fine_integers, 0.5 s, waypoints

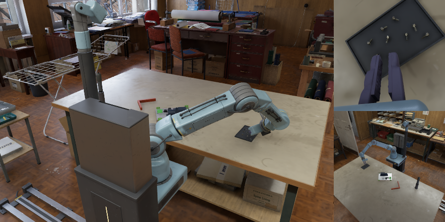R 597 -286 800, 34 63 -70, 88 -47 0, 11. Base. Camera -696 -570 1543, 75 49 -44, 54 -84 -2
59739,-28647,79960,-22027,-13311,-9354,1106,0,0,0

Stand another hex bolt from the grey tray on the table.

59361,-30555,79640,-21079,-13386,-9854,1106,0,-3,1
